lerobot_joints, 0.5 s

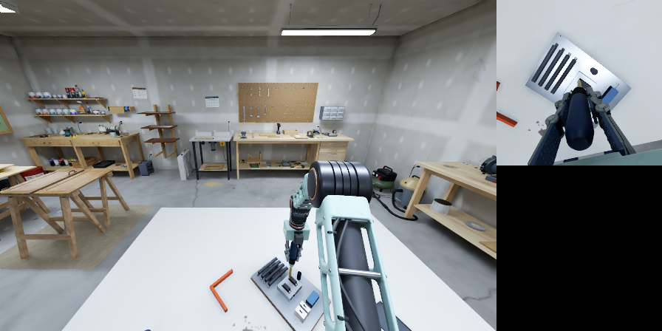R joints 7 41 0 95 0 44 -7, 556 -66 189, 0 0 -100, 0 -100 0, 29. Torso joints 436. Base. Camera 13 135 851, 93 0 -37, 0 -100 0
{"j1.pos": 6.9, "j2.pos": 41.4, "j3.pos": -0.3, "j4.pos": 94.9, "j5.pos": 0.1, "j6.pos": 43.7, "j7.pos": -7.2, "grip.pos": 21, "t1.pos": 436.3, "forward.pos": 0.0, "left.pos": 0.0, "turn_left.pos": 0.0}

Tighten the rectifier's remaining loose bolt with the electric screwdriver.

{"j1.pos": 7.1, "j2.pos": 42.3, "j3.pos": -0.2, "j4.pos": 94.8, "j5.pos": 0.2, "j6.pos": 43.0, "j7.pos": -7.4, "grip.pos": 11, "t1.pos": 436.2, "forward.pos": 0.0, "left.pos": -0.1, "turn_left.pos": 0.0}
